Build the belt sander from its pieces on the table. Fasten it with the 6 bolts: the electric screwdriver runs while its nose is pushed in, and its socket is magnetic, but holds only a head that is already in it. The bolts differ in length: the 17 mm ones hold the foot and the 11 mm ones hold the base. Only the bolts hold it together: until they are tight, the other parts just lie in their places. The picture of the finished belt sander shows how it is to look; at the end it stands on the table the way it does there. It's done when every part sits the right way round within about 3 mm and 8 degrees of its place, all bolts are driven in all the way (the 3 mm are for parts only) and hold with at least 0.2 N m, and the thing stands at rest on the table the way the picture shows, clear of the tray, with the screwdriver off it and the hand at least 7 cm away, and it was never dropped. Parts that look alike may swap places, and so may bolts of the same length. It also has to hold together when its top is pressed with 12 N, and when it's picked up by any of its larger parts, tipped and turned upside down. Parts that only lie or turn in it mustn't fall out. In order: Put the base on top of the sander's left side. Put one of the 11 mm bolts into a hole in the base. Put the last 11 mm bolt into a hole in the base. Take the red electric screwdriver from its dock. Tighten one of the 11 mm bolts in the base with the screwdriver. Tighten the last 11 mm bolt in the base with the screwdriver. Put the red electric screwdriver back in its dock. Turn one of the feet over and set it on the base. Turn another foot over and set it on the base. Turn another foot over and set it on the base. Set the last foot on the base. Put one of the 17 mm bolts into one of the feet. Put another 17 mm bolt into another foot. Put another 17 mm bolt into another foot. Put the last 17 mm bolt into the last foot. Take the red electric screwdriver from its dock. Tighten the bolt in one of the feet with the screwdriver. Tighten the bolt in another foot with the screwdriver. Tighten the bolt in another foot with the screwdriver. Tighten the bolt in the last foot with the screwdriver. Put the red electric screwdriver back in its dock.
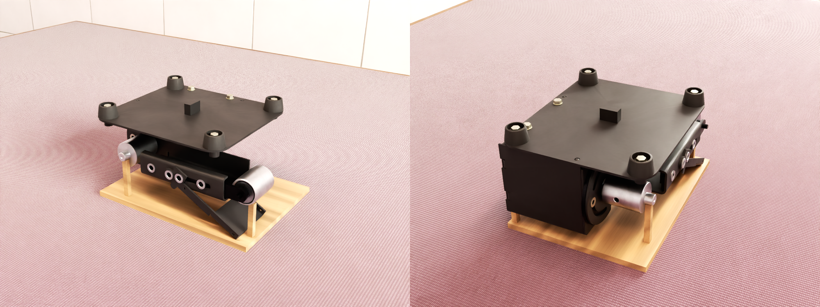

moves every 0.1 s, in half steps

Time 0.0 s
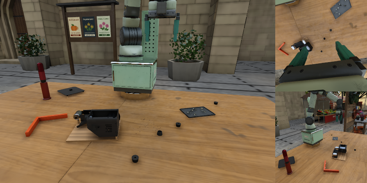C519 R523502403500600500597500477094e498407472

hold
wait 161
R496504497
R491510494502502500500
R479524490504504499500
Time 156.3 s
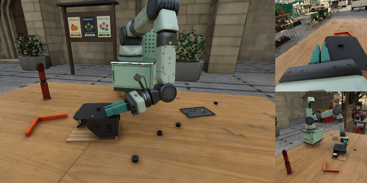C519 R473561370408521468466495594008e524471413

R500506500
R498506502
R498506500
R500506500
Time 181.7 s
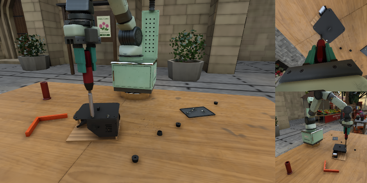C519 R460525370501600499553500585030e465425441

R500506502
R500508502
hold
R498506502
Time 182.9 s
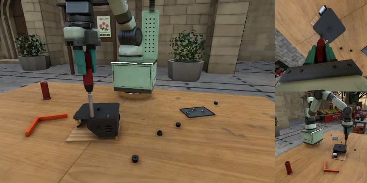C519 R460527370501600499553500585030e465426441

R500508502
hold
R500508502
hold
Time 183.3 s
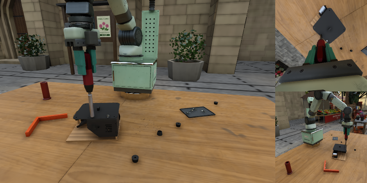C519 R460527370501600499553500585030e464426440

R500508502
R500508502
R500508502502502502500
R500508502
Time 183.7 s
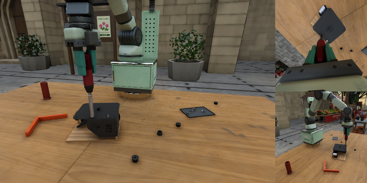C519 R460527370501600499554500584030e465426440

R500508502
hold
R500508502
hold
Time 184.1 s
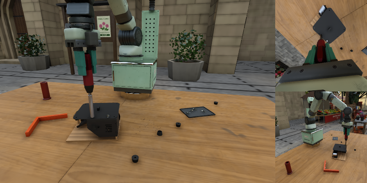C519 R460527370501600499554500584030e465426440

R500510502
hold
hold
hold
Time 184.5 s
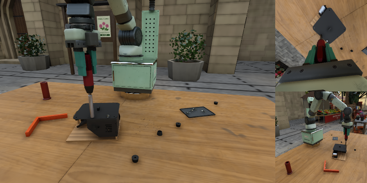C519 R460528370500600499554500584030e465426440

R500508502502502500500
hold
hold
hold
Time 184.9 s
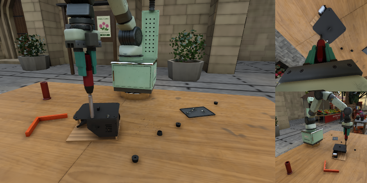C519 R460528370501600499555500584029e465426440

R500508502
R500498500500500500500
hold
hold
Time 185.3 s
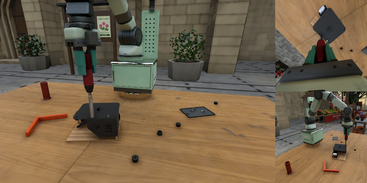C519 R460527370501600499554500584030e465426440

hold
hold
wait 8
R500500500
R500496500
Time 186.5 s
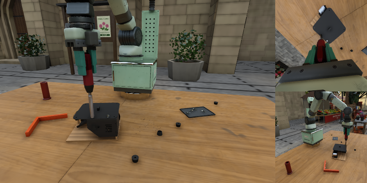C519 R460527370501600499554500584030e465426440

R502482500
R510470500
R535468506
R563482514
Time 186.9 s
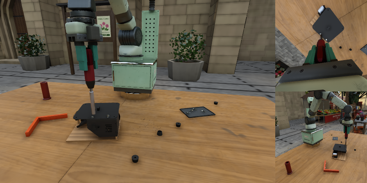C519 R462523370500600499554500584030e467424442

R570492515502498500500
R563498514
R543500510500498500500
R526500505
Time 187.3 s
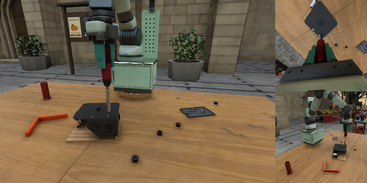C519 R475522374500600500553500585030e472421443

R514498503
hold
hold
hold
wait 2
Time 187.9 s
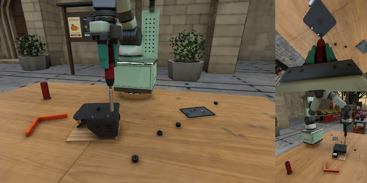C519 R477522374500600500553500585030e473421444

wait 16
R498498500
R495498495
R490498490
R488498488
R488500488
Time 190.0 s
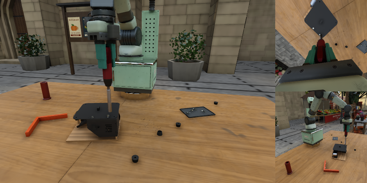C519 R476522372500600500553500585030e472422443

R490500490
R493500495
R496502497
R498506498
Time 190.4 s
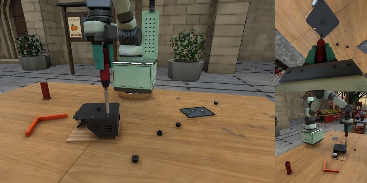C519 R474523371500600500553500585030e471423442

R500508500
R502508500
R502506500
R500506500
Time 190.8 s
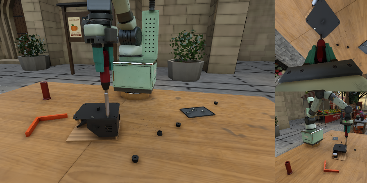C519 R474525371500600499553500585030e471423441

R500502502
hold
hold
hold
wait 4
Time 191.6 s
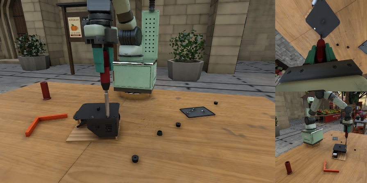C519 R474525371500600499553501585030e471423441

R500504502
R500506502
R500508502
hold
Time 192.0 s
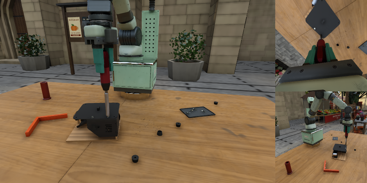C519 R474525371500600499553501585030e471423441

hold
R498506502
R498506502
R500506502502502500500
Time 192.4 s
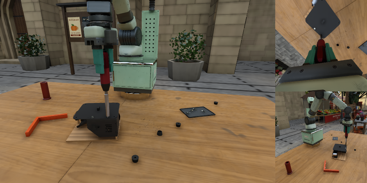C519 R474526371501600499553501585030e471423441

R500508502
hold
hold
R500508502
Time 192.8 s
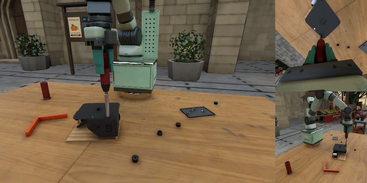C519 R474526371501600499554501584030e471424441

hold
hold
hold
R500508502
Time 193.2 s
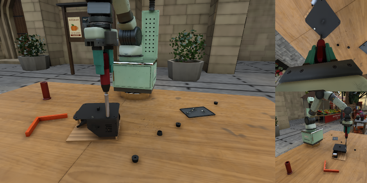C519 R474527371501600499554501584030e471424441

hold
R500508502
R500508502
hold
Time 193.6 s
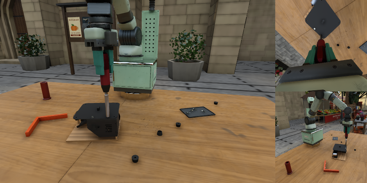C519 R474527371501600499554501584030e471424440

R500508502502502500500
hold
R500508502
hold
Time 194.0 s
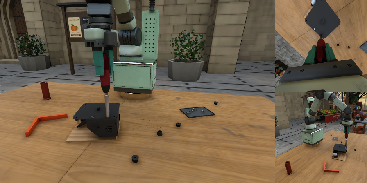C519 R474527371501600499555501584030e471424440

R500508502
R500508502
hold
R500508502
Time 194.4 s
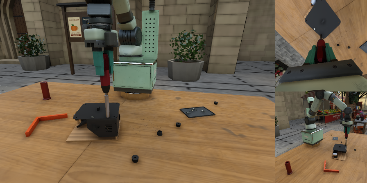C519 R474527371501600499554501584030e471424440

hold
R500508502
R500508502
R500508502502502500500
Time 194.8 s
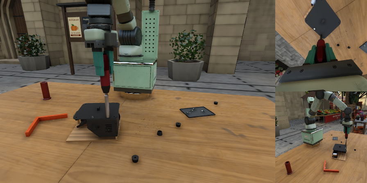C519 R474528371501600499554501584030e471424440

R500508502
R500498500500500500500
hold
hold
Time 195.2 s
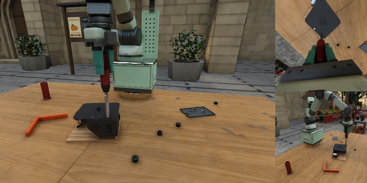C519 R474527371501600499554501584030e471424440

hold
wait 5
R500502500
R500498500
R498490502
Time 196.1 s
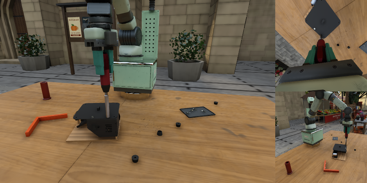C519 R474527371501600499554501584030e471424440

R493478507
R481462517
R457462537
R435472555
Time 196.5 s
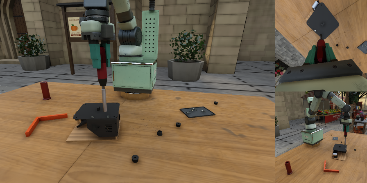C519 R470522375501600499554501584030e470421445

R422482569
R422488571
R416490572
R414490572
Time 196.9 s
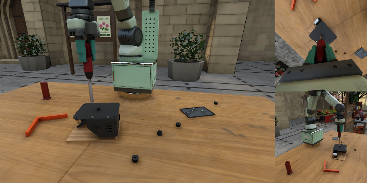C519 R456519387501600498554501584030e466415457

R416492570502498500500
R418492572
R420494573
R420494571
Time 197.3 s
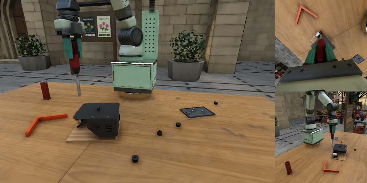C519 R436518403501600499553500585030e463413465

R416494572
R416494572
R415496576
R415498578
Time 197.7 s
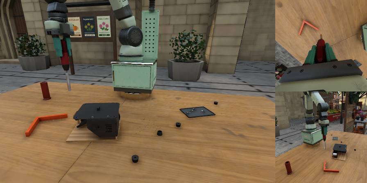C519 R419517418501600499553500585030e459412472

R415494578
R418492572
R418492572
R422494573
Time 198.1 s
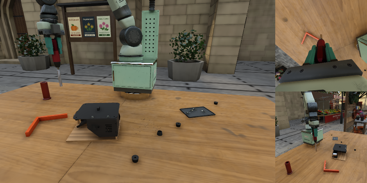C519 R402516433501600499553500585030e454413477

R420494573
R420494569
R420494571
R420492573
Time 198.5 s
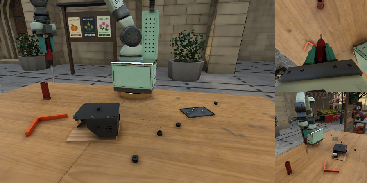C519 R385515448501600499553500585030e447415482

R417492574502498502500
R418494570
R418496572
R417500574
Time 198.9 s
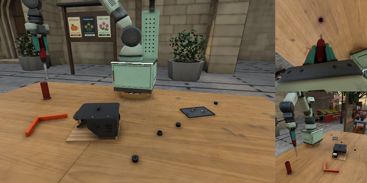C519 R370514461500600500552500585030e438420487

R420510571
R428528562500500500500
R457560537
R486588512
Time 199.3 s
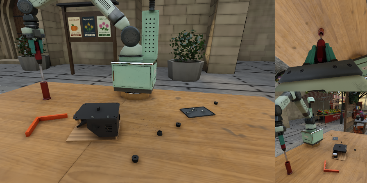C519 R354518475500600500552500585030e427429491

R498600500
R500594498
R500570498
R500550498
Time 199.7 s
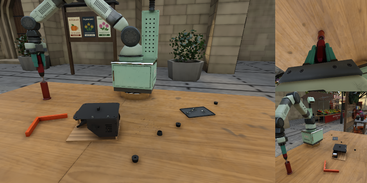C519 R354540475500600500553500585030e420436490

R500524500
R500510500
R500502500
hold
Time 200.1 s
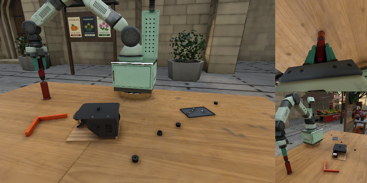C519 R354543475500600500553500585030e419437490

hold
hold
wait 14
R500506500
R502514500
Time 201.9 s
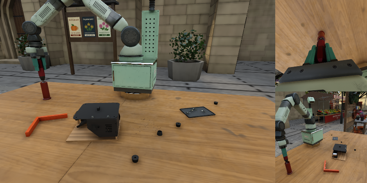C519 R354544475500600500553500585030e418438490

R504524501
R502528500
R502522500
R500512500
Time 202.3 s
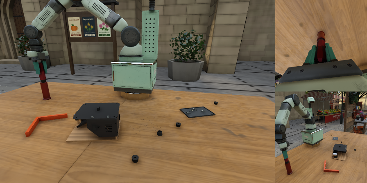C519 R354549475500600500553501585030e417440490

hold
R502500500
hold
hold
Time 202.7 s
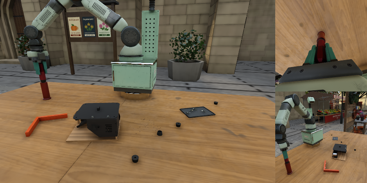C519 R354549475499600500553501585030e417440490

hold
R502502500500500498514
R502502500500500498512
hold
hold
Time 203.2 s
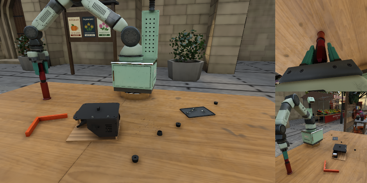C519 R354550475500600500553500585042e417440490

R498500500500500500508
R498494500
R500488500
R500474500
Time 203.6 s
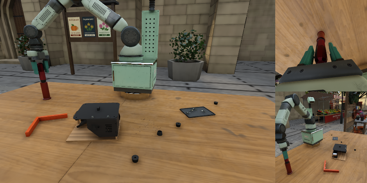C519 R354548475500600500553500585050e417440490

R500460500
R498444500
R500432502
R500432502
